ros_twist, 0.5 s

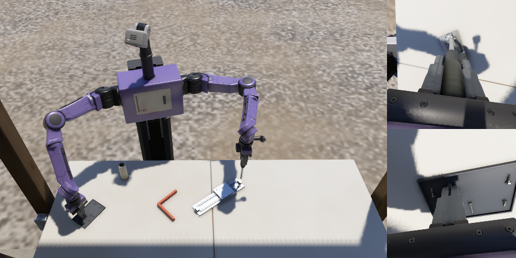R 495 -466 16, 7 6 -100, -67 75 0, 2. L 514 392 217, 0 0 -100, 98 -18 0, 29. Base. Camera 1498 -99 1486, -70 16 -70, 24 97 -2

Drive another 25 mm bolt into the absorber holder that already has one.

right_twist: {linear: {x: -0.006, y: 0.018, z: 0.046}, angular: {x: 0.04, y: 0.05, z: -0.06}}
right_gripper: {position: 0.000}
left_twist: {linear: {x: -0.011, y: -0.024, z: 0.041}, angular: {x: 0.00, y: 0.00, z: 0.00}}
left_gripper: {position: 0.000}
cmd_vel: {linear: {x: 0.000, y: 0.000}, angular: {z: 0.000}}
